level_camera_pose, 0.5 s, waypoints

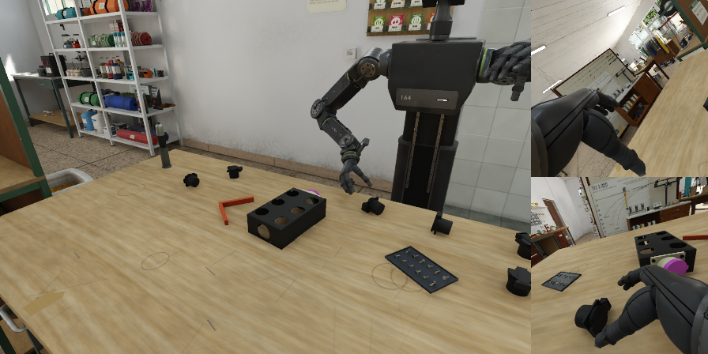R 307 505 978, 43 59 -69, -85 0 -53, 78, tips 13 -6 104, 20 84 105, 5 85 105, -9 34 56, -18 33 50. L 462 118 633, -47 86 -17, 81 50 29, 81, tips 13 10 103, 18 -89 104, 3 -90 105, -11 -90 102, -24 -88 86. Base. Camera 577, -2 42 91, 100 5 0
R577626494543559431415500447078t500500500i500500500m500500500r500500500l500500500 L616529408453586483581550529081t500500500i500500500m500500500r500500500l500500500 B500500500

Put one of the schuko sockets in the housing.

R582637485544557431415500447078t500501500l500500501
